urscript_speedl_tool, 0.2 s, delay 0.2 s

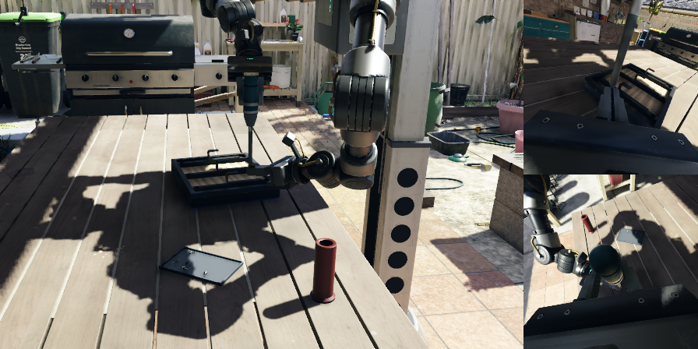R -23 248 1217, 5 65 -76, -100 0 -6, 36. L -16 431 1216, -83 21 52, 53 0 85, 2. Base. Camera 543, 1 34 94, 100 -2 0

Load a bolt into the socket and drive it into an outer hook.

speedl(in_tool([-0.015, 0.001, 0.007, 0.00, 0.00, 0.00]), a=5) # right
rq_move(194) # right
speedl(in_tool([0.000, 0.000, 0.000, 0.00, 0.00, 0.00]), a=5) # left
rq_move(244) # left
set_base([0.000, 0.000, 0.00])
